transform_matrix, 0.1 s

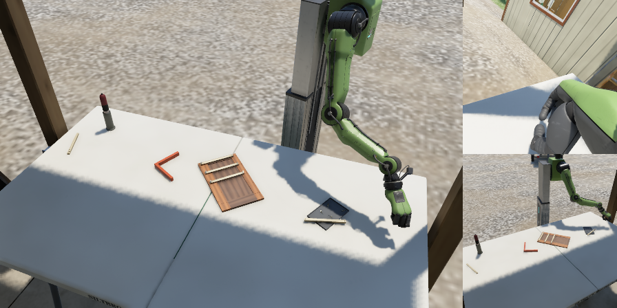R 532 -485 62, 11 -5 -99, 69 -72 11, 2, tips 18 35 106, 18 59 108, 7 43 74, -10 40 66. Base. Camera 590 -1593 1197, -46 61 -65, 81 59 -1
matrix: 0.717 0.689 0.106 0.532 0.696 -0.717 -0.046 -0.485 0.044 0.107 -0.993 0.062; gripper: 0.002; thumb: 0.018 0.035 0.106; index: 0.018 0.059 0.108; middle: 0.007 0.043 0.074; ring: -0.010 0.040 0.066
base: 0.000 0.000 0.000

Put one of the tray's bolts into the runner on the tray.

matrix: 0.758 0.643 0.108 0.503 0.651 -0.757 -0.059 -0.512 0.044 0.115 -0.992 0.061; gripper: 0.001; index: 0.019 0.059 0.108; middle: 0.006 0.043 0.074
base: 0.000 0.000 -0.001
